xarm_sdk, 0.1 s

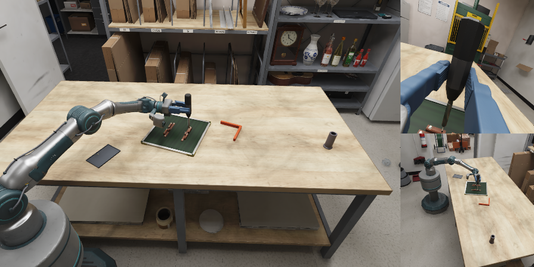R 636 -618 175, -20 -98 3, -98 20 1, 32. Base. Camera -473 -708 926, 77 2 -63, 3 -100 1
arm.set_servo_cartesian([635.9, -618.1, 174.6, 9.4, -88.1, 69.3])
arm.set_gripper_position(307)
base.move(0.0, 0.0, 0.0)

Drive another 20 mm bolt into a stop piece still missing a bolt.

arm.set_servo_cartesian([635.4, -618.0, 172.0, 5.8, -88.0, 72.8])
arm.set_gripper_position(6)
